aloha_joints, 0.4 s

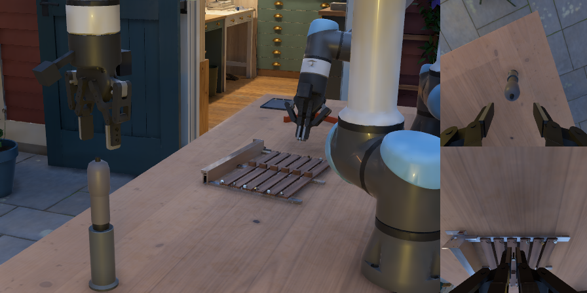R joints 12 0 142 150 69 -68, 381 -128 73, 6 38 -92, -99 15 0, 6. L joints -42 1 103 104 90 25, 511 643 256, 0 0 -100, 92 -39 -1, 63. Camera 13 1418 513, 35 -89 -29, -93 -37 1
[-0.730, 0.015, 1.793, 1.808, 1.568, 0.439, 0.73, 0.209, -0.001, 2.472, 2.614, 1.211, -1.186, 0.07]

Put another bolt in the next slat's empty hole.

[-0.730, 0.015, 1.793, 1.808, 1.567, 0.438, 0.73, 0.223, 0.058, 2.494, 2.708, 1.195, -1.169, 0.00]
